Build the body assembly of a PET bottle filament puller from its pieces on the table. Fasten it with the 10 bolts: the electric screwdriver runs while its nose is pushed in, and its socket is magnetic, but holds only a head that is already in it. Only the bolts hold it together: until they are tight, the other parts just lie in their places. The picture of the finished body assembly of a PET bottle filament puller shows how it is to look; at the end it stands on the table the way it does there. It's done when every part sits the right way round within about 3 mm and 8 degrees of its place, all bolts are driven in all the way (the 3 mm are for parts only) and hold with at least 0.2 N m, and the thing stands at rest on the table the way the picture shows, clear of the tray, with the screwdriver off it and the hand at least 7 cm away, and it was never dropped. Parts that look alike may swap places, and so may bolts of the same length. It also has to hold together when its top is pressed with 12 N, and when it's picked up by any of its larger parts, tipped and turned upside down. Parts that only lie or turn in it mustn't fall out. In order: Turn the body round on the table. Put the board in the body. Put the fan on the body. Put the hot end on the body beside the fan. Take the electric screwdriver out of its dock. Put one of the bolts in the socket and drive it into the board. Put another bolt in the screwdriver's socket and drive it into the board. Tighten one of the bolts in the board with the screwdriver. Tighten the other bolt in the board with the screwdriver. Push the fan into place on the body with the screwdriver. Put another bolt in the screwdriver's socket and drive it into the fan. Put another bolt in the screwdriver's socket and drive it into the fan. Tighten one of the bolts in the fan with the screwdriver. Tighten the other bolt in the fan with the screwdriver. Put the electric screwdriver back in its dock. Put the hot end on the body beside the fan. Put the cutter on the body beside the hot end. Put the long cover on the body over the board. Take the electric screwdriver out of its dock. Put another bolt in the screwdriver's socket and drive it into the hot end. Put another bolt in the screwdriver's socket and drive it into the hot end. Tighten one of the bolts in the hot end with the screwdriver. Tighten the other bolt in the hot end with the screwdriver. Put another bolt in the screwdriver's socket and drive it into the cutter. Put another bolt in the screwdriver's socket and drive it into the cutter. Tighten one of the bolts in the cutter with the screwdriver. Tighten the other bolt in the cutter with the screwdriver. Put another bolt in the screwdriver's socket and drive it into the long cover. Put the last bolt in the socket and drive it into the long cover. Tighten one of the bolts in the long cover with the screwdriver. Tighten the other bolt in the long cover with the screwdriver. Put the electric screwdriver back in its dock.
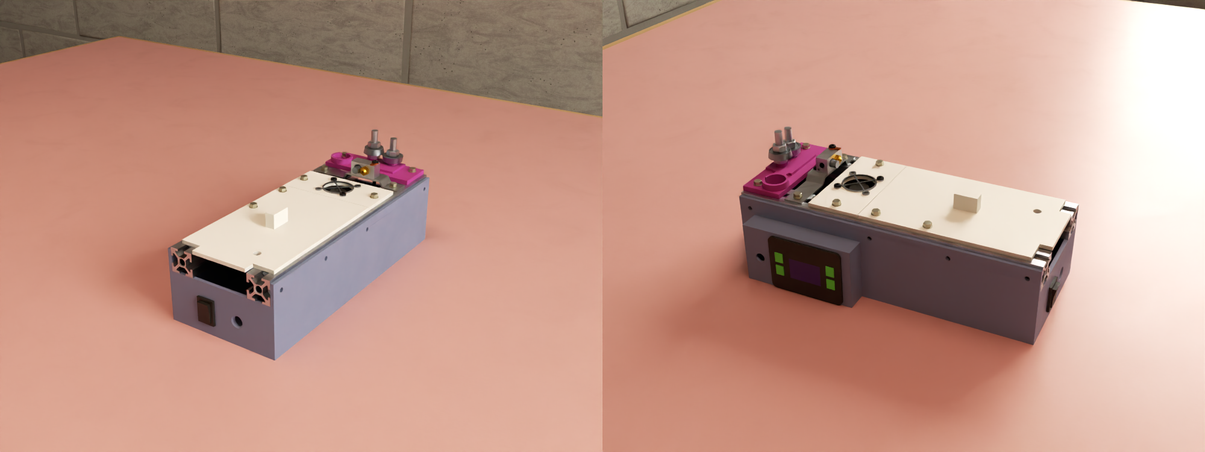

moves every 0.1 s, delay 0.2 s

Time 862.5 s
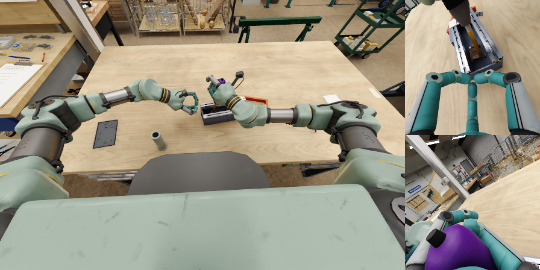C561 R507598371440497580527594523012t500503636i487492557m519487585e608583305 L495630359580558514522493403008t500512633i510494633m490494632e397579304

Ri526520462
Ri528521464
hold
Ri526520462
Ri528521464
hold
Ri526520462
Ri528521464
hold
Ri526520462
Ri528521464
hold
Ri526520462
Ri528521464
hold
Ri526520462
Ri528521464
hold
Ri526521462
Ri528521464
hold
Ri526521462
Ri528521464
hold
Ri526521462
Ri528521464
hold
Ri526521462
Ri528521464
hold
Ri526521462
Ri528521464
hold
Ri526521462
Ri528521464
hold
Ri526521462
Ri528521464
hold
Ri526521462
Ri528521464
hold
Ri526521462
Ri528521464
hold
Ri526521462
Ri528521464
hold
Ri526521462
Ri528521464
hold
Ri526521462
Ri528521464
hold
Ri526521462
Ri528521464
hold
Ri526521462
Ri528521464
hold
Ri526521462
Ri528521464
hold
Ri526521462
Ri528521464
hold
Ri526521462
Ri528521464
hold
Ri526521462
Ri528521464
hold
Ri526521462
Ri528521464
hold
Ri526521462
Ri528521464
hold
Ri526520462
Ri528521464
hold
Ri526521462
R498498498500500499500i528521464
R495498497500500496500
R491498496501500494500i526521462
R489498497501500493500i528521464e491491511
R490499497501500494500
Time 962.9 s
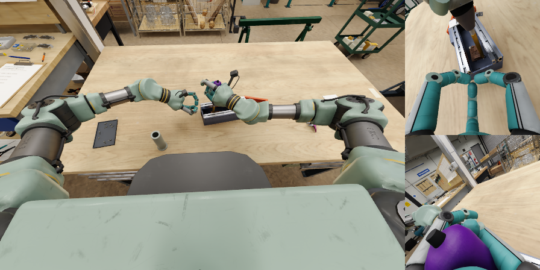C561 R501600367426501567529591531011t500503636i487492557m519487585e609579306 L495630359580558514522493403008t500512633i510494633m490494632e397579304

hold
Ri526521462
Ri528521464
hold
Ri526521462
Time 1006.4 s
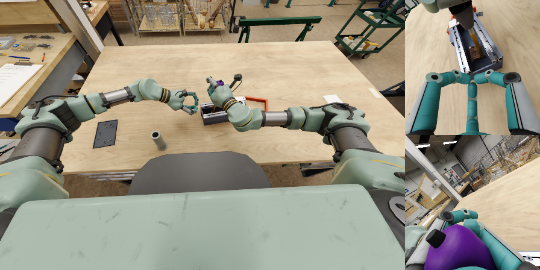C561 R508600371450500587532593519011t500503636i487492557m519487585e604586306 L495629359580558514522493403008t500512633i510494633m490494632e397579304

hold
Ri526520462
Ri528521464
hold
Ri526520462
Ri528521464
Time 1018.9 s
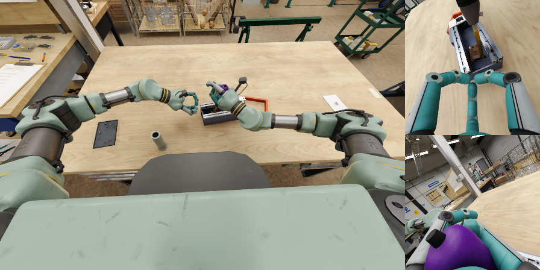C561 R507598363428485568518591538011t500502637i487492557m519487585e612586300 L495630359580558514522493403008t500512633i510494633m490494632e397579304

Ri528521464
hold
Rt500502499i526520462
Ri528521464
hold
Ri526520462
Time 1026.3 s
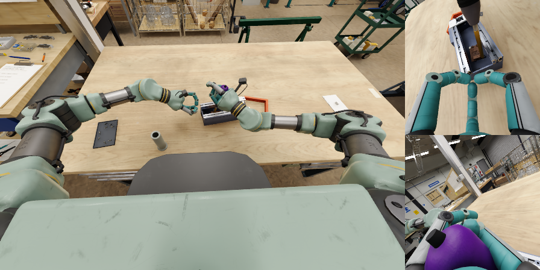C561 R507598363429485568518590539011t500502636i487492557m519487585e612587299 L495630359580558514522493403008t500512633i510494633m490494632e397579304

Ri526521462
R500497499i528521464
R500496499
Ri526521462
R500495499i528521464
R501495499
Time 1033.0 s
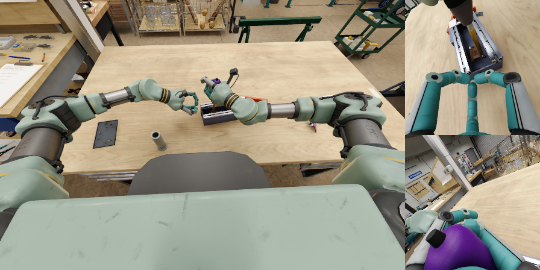C561 R501598368432503573534590528011t500502637i487492557m519487585e607577308 L495630359580558514522493403008t500512633i510494633m490494632e397579304

Ri528521464
hold
Ri526521462
Ri528521464
hold
Rt500503499i526521462
Ri528521464
hold
Ri526520462
Ri528521464
hold
Rt500503498i526521462
Ri528521464
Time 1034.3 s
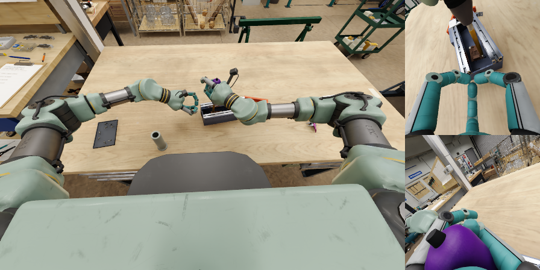C561 R501598368432503573534590528011t500502637i487492557m519487585e607577308 L495630359580558514522493403008t500512633i510494633m490494632e397579304

hold
Ri526521462
Ri528521464
hold
Rt500502499i526521462
Ri528521464
hold
Ri526520462
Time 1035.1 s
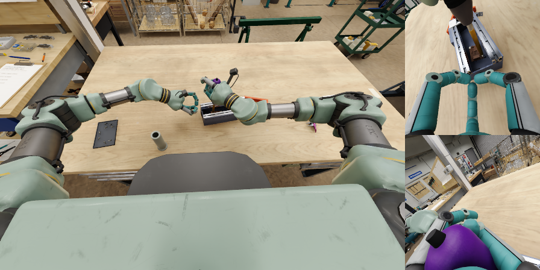C561 R501598368432503573534590528011t500502636i487492557m519487585e607577308 L495630359580558514522493403008t500512633i510494633m490494632e397579304

Ri528521464
hold
Ri526521462
Ri528521464
hold
Ri526521462
Ri528521464
hold
R500498499500501499500i526520462
R500498500500503499500i528521464
R500499501499505499500
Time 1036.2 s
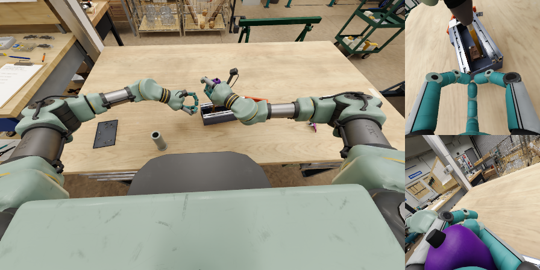C561 R501598368432503573534590528011t500502637i487492557m519487585e607577308 L495630359580558514522493403008t500512633i510494633m490494632e397579304

R501499502499506500500i526521462
R501499502499506500500i528521464
R501499502499505499500
R501498502499505499500i526521462
R502498503499506499500i528521464
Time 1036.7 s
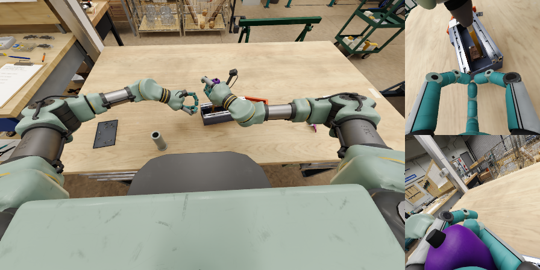C561 R502598369438503578536590525011t500502637i487492557m519487585e605579309 L495630359580558514522493403008t500512633i510494633m490494632e397579304

R502498503499506499500
R501498502499506499500i526520462
R501498501i528521464
R501498500499502500500
Ri526521462
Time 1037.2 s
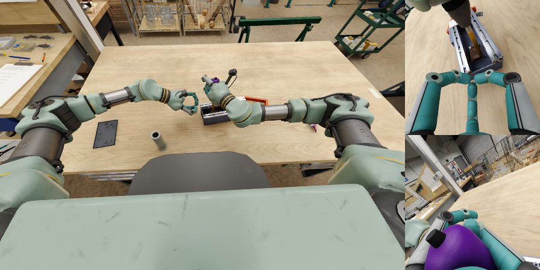C561 R503598371445504583539590521011t500502637i487492557m519487585e603580310 L495630359580558514522493403008t500512633i510494633m490494632e397579304

Rt500503499i528521464
hold
Ri526521462
Rt500504498i528521464
Rt500503498
Ri526520462
Ri528521464
hold
Ri526521462
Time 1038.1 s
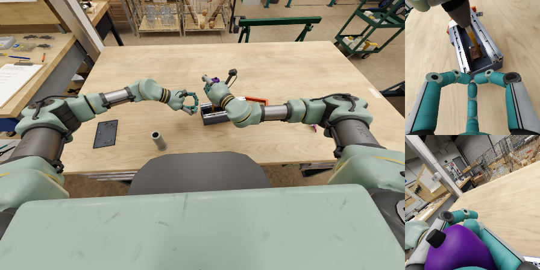C561 R503598371446504584539590521011t500503636i487492557m519487585e602581310 L495630359580558514522493403008t500512633i510494633m490494632e397579304

Ri528521464
hold
Ri526521462
Ri528521464
Rt500502499
Ri526521462
Ri528521464
hold
Ri526520462
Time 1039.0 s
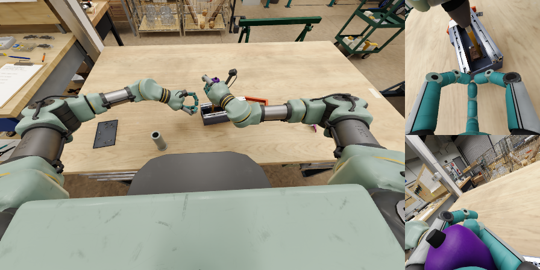C561 R503598371446504584539590521011t500502636i487492557m519487585e602581310 L495630359580558514522493403008t500512633i510494633m490494632e397579304

Ri528521464
hold
Ri526521462
Ri528521464
hold
Ri526521462
Ri528521464
hold
Ri526520462
Ri528521464
hold
Ri527520462
Ri528521464
hold
Ri526521462
Ri528521464
hold
Ri526521462
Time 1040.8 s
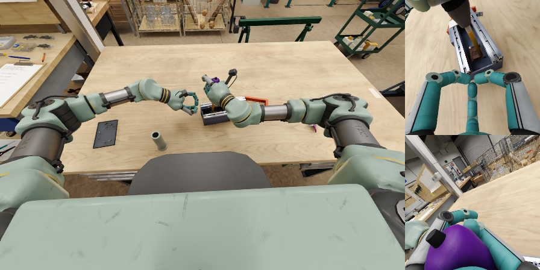C561 R503598371446504584539590521011t500502636i487492557m519487585e602581310 L495630359580558514522493403008t500512633i510494633m490494632e397579304

Rt500503499i528521464
hold
Ri526521462
Ri528521464
Rt500504498
Rt500503498i526521462
Ri528521464
hold
Rt500502499i526521462
Ri528521464
hold
Ri526521462
Ri528521464
hold
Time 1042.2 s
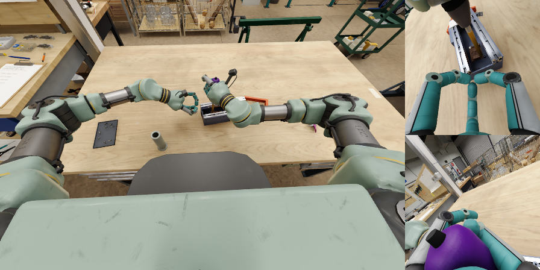C561 R503598371446504584539590521011t500502637i487492557m519487585e602581310 L495630359580558514522493403008t500512633i510494633m490494632e397579304

Ri526521462
Ri528521464
hold
Ri526521462
Ri528521464
hold
Ri526521462
Ri528521464
hold
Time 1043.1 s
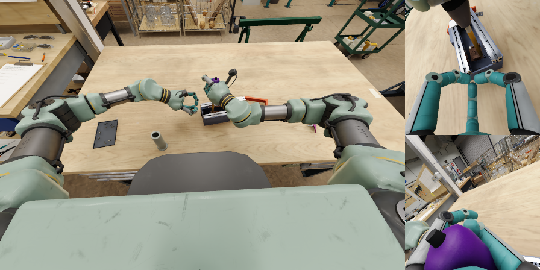C561 R503598371446504584539590521011t500502637i487492557m519487585e602581310 L495630359580558514522493403008t500512633i510494633m490494632e397579304

Ri526521462
Ri528521464
hold
Ri526521462
Ri528521464
hold
Ri526521462
Ri528521464
hold
Ri526521462
Ri528521464
hold
Ri526521462
Ri528521464
hold
Ri526521462
Ri528521464
hold
Ri526521462
Ri528521464
hold
Ri526521462
Ri528521464
hold
Ri526521462
Ri528521464
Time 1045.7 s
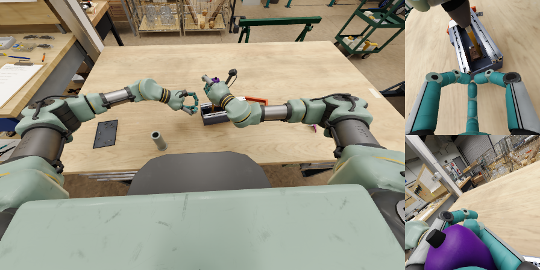C561 R503598371446504584539590521011t500502637i487492557m519487585e602581310 L495630359580558514522493403008t500512633i510494633m490494632e397579304

hold
Ri526521462
Rt500503499i528521464
hold
Ri526521462
Ri528521464
hold
Ri526521462
Rt500503498i528521464
hold
Ri526521462
Ri528521464
hold
Ri526521462
Ri528521464
Rt500502499
Ri526521462
Ri528521464
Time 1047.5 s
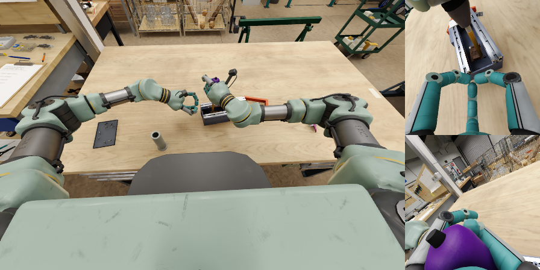C561 R503598371446504584539590521011t500503636i487492557m519487585e602581310 L495630359580558514522493403008t500512633i510494633m490494632e397579304

hold
Ri526521462
R501499498i528521464
hold
Ri526521462
Ri528521464
hold
R500498500i526521462
Ri528521464
hold
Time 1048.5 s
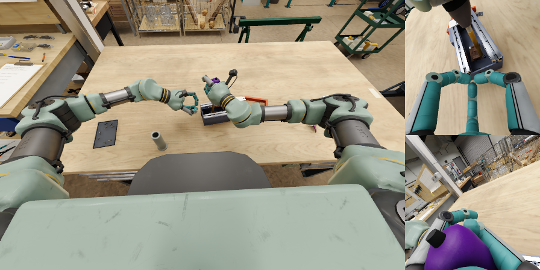C561 R503599371446504584539590521011t500502637i487492557m519487585e603581310 L495630359580558514522493403008t500512633i510494633m490494632e397579304

Ri526521462
Ri528521464
hold
Ri526521462
Ri528521464
hold
Ri526521462
Ri528521464
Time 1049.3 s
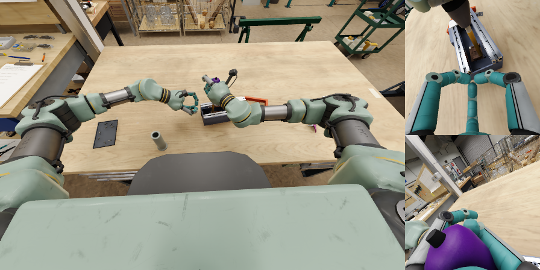C561 R503598371446504584539590521011t500502637i487492557m519487585e603581310 L495630359580558514522493403008t500512633i510494633m490494632e397579304

hold
Ri526521462
Ri528521464
hold
Ri526521462
Rt500503499i528521464
hold
Ri526521462
Rt500504498i528521464
Rt500503498
Ri526521462
Ri528521464
hold
Ri526521462
Ri528521464
hold
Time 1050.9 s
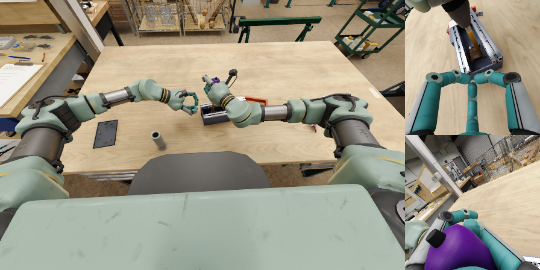C561 R503598371446504584539590521011t500503636i487492557m519487585e603581310 L495630359580558514522493403008t500512633i510494633m490494632e397579304

Ri526521462
Rt500502499i528521464
R501498498
R501499498i526521462
R502499498i528521464
R501500498
Ri526521462
Ri528521464
R499499499
R500499499i526521462
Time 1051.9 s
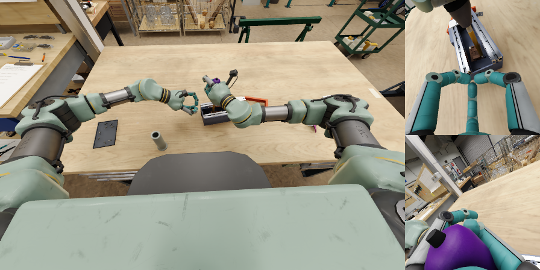C561 R504599371446504584539590521011t500502636i487492557m519487585e603581309 L495630359580558514522493403008t500512633i510494633m490494632e397579304

Ri528521464
hold
R500499499i526521462
Ri528521464
hold
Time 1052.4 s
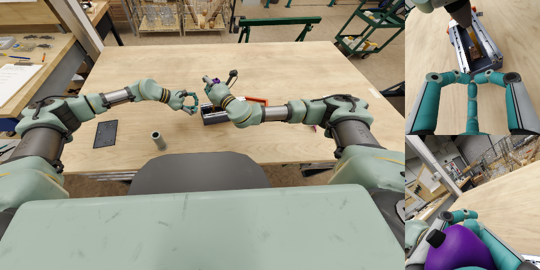C561 R504599371446504584539590520011t500502636i487492557m519487585e603581310 L495630359580558514522493403008t500512633i510494633m490494632e397579304

Ri526521462
Ri528521464
hold
Ri526521462
Ri528521464
hold
Ri526521462
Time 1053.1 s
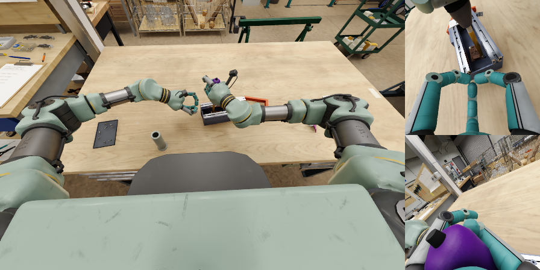C561 R504599371446505584539590520011t500502636i487492557m519487585e603581310 L495630359580558514522493403008t500512633i510494633m490494632e397579304

Ri528521464
hold
Rt500503499i527520462
Ri528521464
hold
Ri527520462
Rt500504498i528521464
Rt500503498
Ri526520462
Ri528521464
hold
Ri526521462
Ri528521464
hold
Ri526521462
Ri528521464
hold
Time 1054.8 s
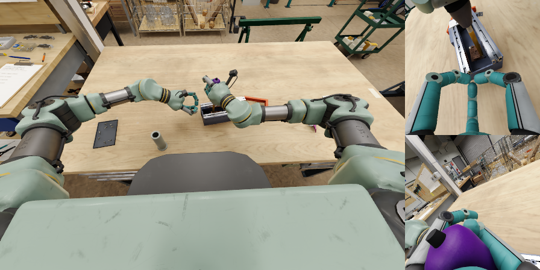C561 R504599371446505584539590520011t500503636i487492557m519487585e603581310 L495630359580558514522493403008t500512633i510494633m490494632e397579304

Ri526521462
Ri528521464
hold
Rt500502499i527520462
Ri528521464
hold
Ri526520462
Ri528521464
hold
Ri526521462
Ri528521464
hold
Ri526521462
